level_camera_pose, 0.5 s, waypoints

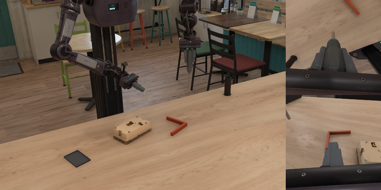R -45 733 1709, 75 34 -57, -61 0 -79, 0. L 219 586 1733, -1 100 -1, -100 -1 6, 31. Base. Camera 1662, -2 41 91, 100 5 0
R489683677575534443439500421000 L555646683499600499400499506031 B500500500

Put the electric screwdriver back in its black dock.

R488683677575534443439500420000 L554646683500600499400500506000 B502562531
